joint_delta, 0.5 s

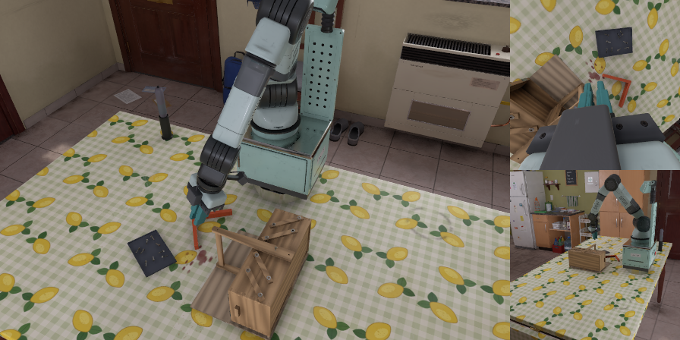R joints -32 32 -33 122 -5 25 35, 421 -68 972, 11 -32 -94, -47 -85 23, 11. Camera 1009 379 1735, -69 -33 -64, -42 91 -2

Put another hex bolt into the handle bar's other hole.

R502604415595514194589500
